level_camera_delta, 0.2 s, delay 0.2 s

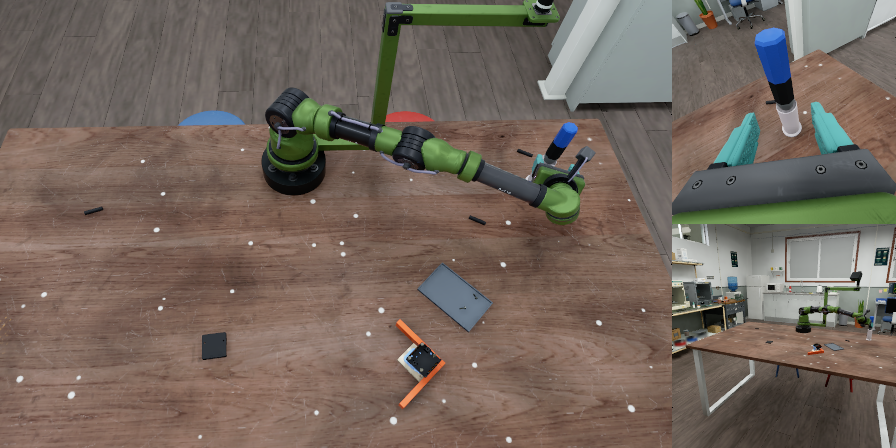R 535 859 674, 33 47 82, 93 0 -37, 66. Camera 1013, 2 86 51, 100 -2 0

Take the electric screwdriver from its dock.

R516511540500501500500
